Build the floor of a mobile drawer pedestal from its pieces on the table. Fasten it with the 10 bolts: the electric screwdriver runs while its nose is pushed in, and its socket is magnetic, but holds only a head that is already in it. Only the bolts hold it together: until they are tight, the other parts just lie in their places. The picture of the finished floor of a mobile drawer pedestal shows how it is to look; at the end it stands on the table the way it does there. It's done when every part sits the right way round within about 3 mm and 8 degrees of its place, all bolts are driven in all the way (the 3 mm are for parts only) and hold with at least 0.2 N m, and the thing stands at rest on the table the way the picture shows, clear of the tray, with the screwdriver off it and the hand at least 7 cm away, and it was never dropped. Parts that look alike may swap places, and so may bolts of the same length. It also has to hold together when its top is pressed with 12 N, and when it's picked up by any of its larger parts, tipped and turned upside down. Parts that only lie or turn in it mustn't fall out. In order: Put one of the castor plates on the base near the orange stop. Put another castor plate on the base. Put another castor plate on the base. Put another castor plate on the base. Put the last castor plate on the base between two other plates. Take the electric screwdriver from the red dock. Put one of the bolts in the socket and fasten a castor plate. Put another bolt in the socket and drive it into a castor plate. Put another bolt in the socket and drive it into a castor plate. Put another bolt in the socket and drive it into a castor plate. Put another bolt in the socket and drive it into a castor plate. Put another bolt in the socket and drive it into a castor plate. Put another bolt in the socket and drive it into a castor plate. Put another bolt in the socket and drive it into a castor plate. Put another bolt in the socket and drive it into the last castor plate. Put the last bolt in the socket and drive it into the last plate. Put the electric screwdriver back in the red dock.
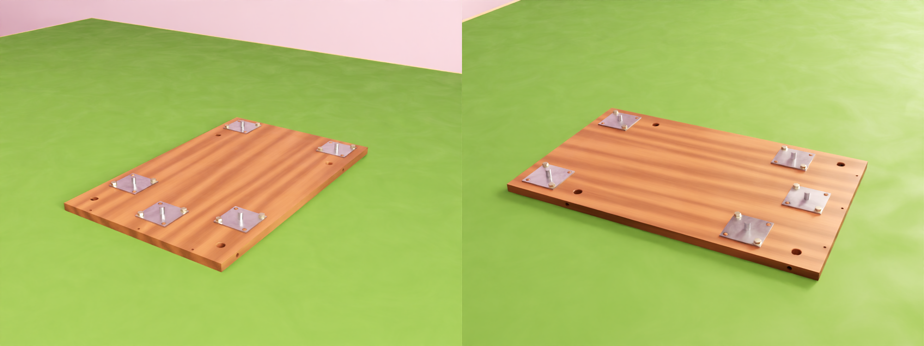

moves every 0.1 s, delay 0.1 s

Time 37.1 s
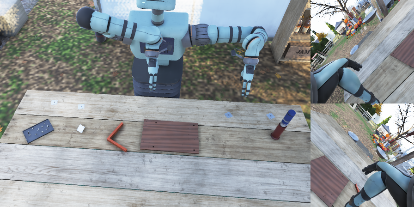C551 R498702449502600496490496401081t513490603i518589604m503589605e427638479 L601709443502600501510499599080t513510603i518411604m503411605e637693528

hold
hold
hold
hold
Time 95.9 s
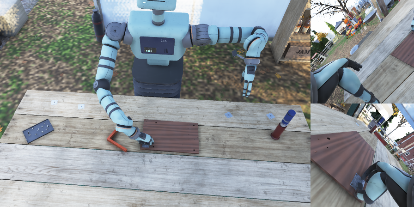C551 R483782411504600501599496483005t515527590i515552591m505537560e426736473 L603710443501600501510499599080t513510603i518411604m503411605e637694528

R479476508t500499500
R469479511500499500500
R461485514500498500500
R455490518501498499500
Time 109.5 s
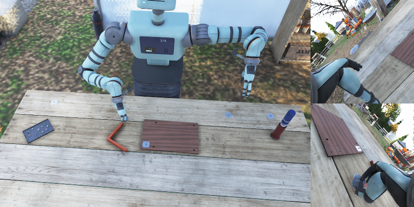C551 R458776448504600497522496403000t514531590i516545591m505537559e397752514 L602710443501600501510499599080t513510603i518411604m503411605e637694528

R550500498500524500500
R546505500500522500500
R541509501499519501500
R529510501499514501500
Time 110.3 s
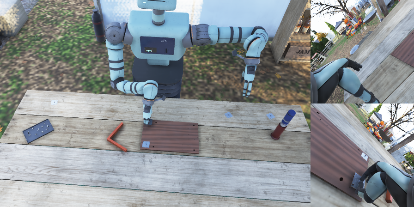C551 R490781445501600496470496405000t514531590i516545591m505537559e440766509 L603710443501600501510499599080t513510603i518411604m503411605e637694528

hold
hold
hold
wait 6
R499500500
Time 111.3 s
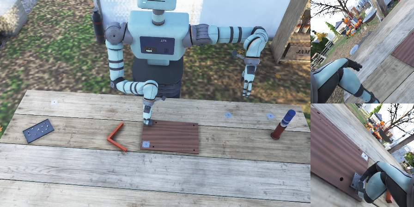C551 R490781445501600496471496404000t514531590i516545591m505537559e440766509 L603710443501600501510499599080t513510603i518411604m503411605e637694528

R499502500500501500500
R498503501
R498504501500501500500
R499505500
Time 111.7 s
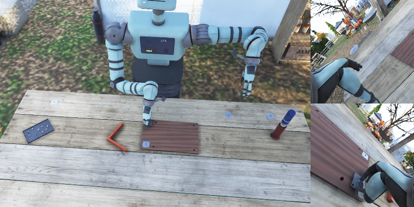C551 R490783445501600496470496405000t514531590i516545591m505537559e440766509 L603710443501600501510499599080t513510603i518411604m503411605e637694528

R499504501499501500500
R499503501
R499502501
hold
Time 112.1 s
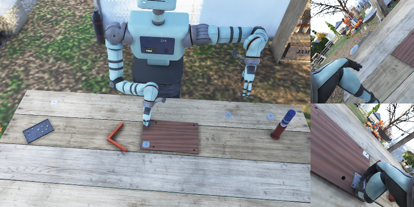C551 R490785445500600495469495405000t514531589i516545591m505537559e439766509 L603710443501600501510499599080t513510603i518411604m503411605e637694528

hold
hold
Ri500499501
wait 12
R499501501501501500500
R499501502501503500500
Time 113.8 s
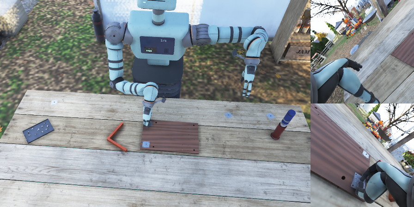C551 R490785445501600495468495405000t514531590i516545591m505537559e439766509 L603710443501600501510499599080t513510603i518411604m503411605e637694528

R499500502500503500500
R499500503500503500500t501501500
hold
hold
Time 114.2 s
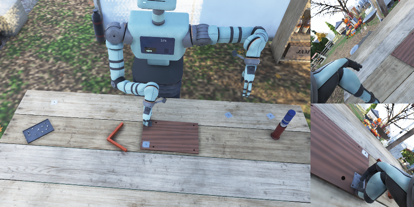C551 R490785445500600495464496407000t514531590i516545591m505537559e441766510 L603710443501600501510499599080t513510603i518411604m503411605e637694528

hold
Ri500499500
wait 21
Rt500501500
Rt500499500i500501500
Rt500497500i500504500m500500502
Rt500495501i499507501m500500503
Ri499507501m500500503
Ri499507501
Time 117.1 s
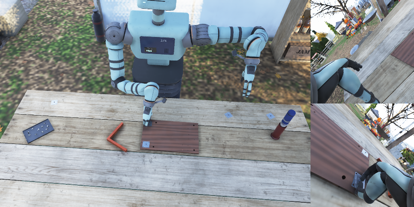C551 R490785446500600495464496407000t515529590i516547591m505537561e441766510 L603710443501600501510499599080t513510603i518411604m503411605e637694528

Rt500498501
Rt500498501i499504501
Rt500498500
hold
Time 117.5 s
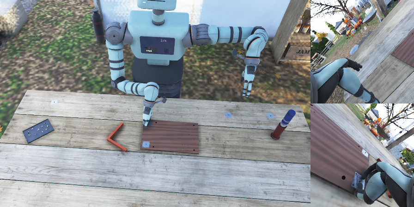C551 R490785446500600495464496407006t515527590i515553591m505537562e441766510 L603710443501600501510499599080t513510603i518411604m503411605e637694528

Rt499498500
Rt500499500
Rt500501500
Rt500501500i499501501
hold
Ri500501501
Rt500504498i500496499m500500499
Rt501507497i501493497m500500497
Rt501509496i502491496
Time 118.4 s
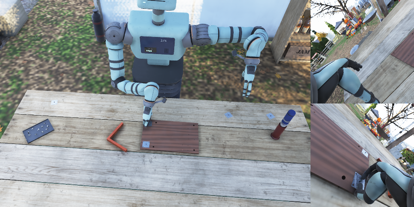C551 R490785446500600495464496407004t515528590i515552591m505537562e441766510 L603710443501600501510499599080t513510603i518411604m503411605e637694528

Rt501507497i501493497m500500497
Rt499494503i499505503m500500503
Rt499493503i498507503m500500503
Rt500492503i499507503
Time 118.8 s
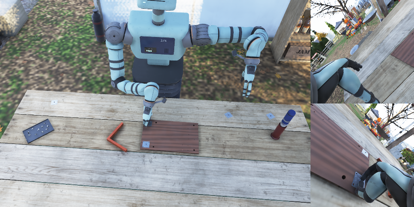C551 R490785446500600495464496407000t515531589i516548590m505537561e441766510 L603710443501600501510499599080t513510603i518411604m503411605e637694528

Rt500497501
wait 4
Ri499501501
hold
Rt500499501
hold
Ri499501502
hold
Rt500499500
hold
Rt500500499
hold
Rt500501500i500501501
Ri500501500
hold
hold
hold
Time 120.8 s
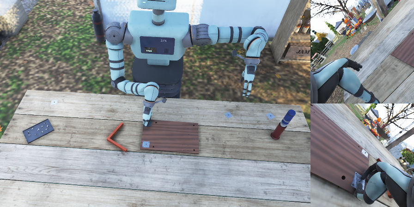C551 R490785446500600495464496407006t515527590i515553591m505537562e441766510 L603710443501600501510499599080t513510603i518411604m503411605e637694528

hold
hold
hold
hold
hold
hold
hold
hold
hold
hold
hold
hold
hold
hold
hold
hold
hold
hold
hold
Ri499500501
hold
hold
hold
hold
hold
hold
Ri499500500
hold
hold
hold
hold
hold
hold
hold
hold
hold
Ri499501500
hold
hold
hold
Rt500499500
hold
hold
hold
hold
hold
Ri500500501
hold
hold
hold
hold
hold
hold
hold
hold
hold
hold
hold
hold
hold
hold
hold
hold
hold
hold
hold
hold
hold
Ri499501500
hold
Ri499501501
hold
Rt500501500
hold
hold
hold
hold
Rt500499500
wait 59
R499498501
R499494501e500499497
R497488501
R493483501i500499499
R485478502
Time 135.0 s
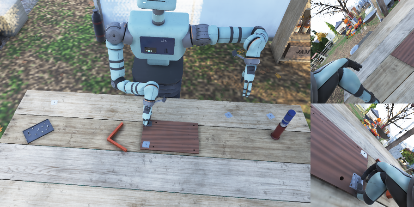C551 R489782446500600495464496407006t514526590i515553593m505537562e442766510 L603710443501600501510499599080t513510603i518411604m503411605e637694528

R475477504
R463482505e484502508
R454489506
R451494507e467501513
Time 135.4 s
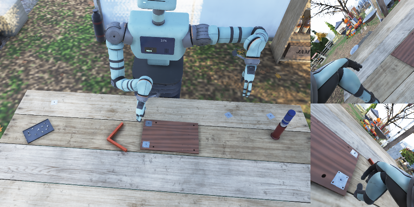C551 R479774447501600495464496407006t514526590i515552592m505537562e439767513 L603710443501600501510499599080t513510603i518411604m503411605e637694528

R450498508
R449499508e460495517
R447498508
R447499508e457488521
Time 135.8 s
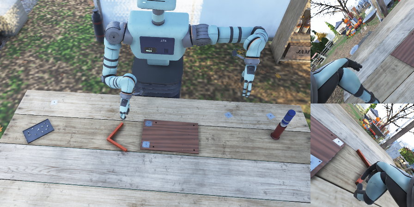C551 R456772450501600495464496407006t514526590i515552592m505537562e422766520 L603710443501600501510499599080t513510603i518411604m503411605e637694528

R448500508500501500500
R450499509500503500500
R452498510500504500500e469484523
R452498511500505501500
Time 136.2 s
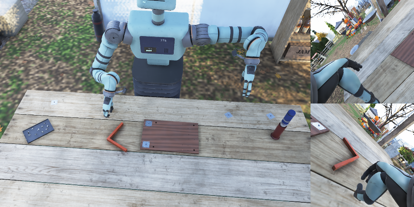C551 R433772454501600495463496407006t514526590i515552592m505537562e405761531 L602710443501600501510499599080t513510603i518411604m503411605e637694528

R450498513500507501500
R450498516500510500500
R450498518500512500500
R451499519500514501500
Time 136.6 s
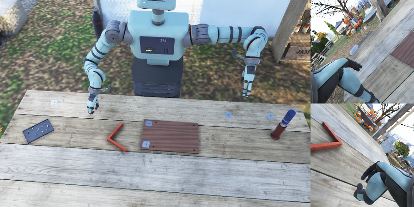C551 R412772459500600495453496412006t514526590i515552592m505537562e394753543 L602710443501600501510499599080t513510603i518411604m503411605e637694528

R451499519500516501500
R451499518500517501500
R451499517500517501500
R452498519500516500500
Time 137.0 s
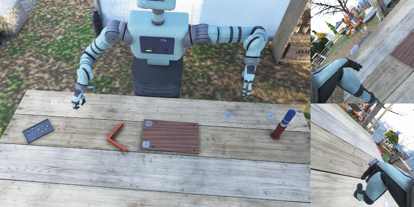C551 R390772467499600495434496425006t514526590i515552592m505537562e391749554 L602710443501600501510499599080t513510603i518411604m503411605e637694528

R454499522500516500500
R455500523500516501500
R456500523501516501500
R457501523501516501500
